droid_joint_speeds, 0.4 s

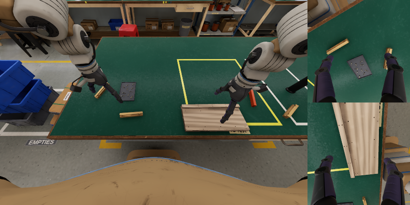R joints 124 44 -120 124 -72 14 -5, 339 -297 109, 0 0 -100, -99 16 0, 126, tips 0 -75 146, 0 74 146. L joints 123 26 -116 110 -70 22 59, 377 214 131, -1 0 -100, 38 92 0, 126, tips 0 75 146, 0 -74 147. Torso joints 407. Base. Head 0 57. Camera 101 0 503, 54 0 -84, 0 -100 0

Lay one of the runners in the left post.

[0.02, -0.42, 0.05, -0.41, 0.06, 0.22, 1.47, 0.00, 0.000, 0.000, 0.000, 0.000, 0.000, 0.000, -0.26, -0.40, 0.25, 0.14, 0.02, -0.23, 1.40, 0.00, 0.000, 0.000, 0.000, 0.000, 0.000, 0.000, 0.007, 0.000, 0.000, 0.000, 0.00, 0.00]
